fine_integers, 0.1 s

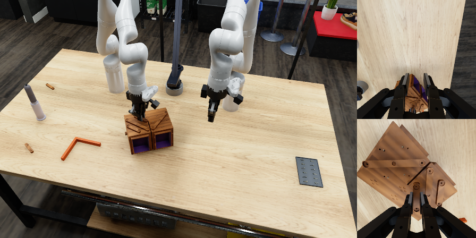R 408 -53 176, 0 1 -100, 96 -29 0, 13. L 451 257 293, 0 -4 -100, 100 -6 0, 31. Camera 1250 296 1046, -69 -15 -70, -22 98 1
40848,-5333,17609,-25222,-18629,-154,1257,45115,25678,29279,22646,21315,-462,3053

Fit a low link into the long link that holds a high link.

40788,-5371,17597,-25197,-18623,-145,16,45076,25938,29168,23101,21255,33,3055
